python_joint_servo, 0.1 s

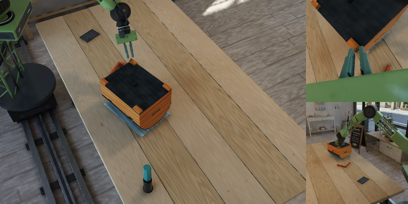R joints 20 45 91 -64 33 110, 938 -438 213, 23 -61 -76, -96 -27 -8, 14. Torso joints 617. Base. Camera 1114 -1677 1368, -3 63 -77, 100 4 -1
arm.servo_j([0.341, 0.783, 1.584, -1.119, 0.582, 1.912])
arm.gripper.move(0.014)
torso.move(0.617)
base.move(0.000, 0.000, 0.000)

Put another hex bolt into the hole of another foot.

arm.servo_j([0.330, 0.748, 1.608, -1.085, 0.594, 1.851])
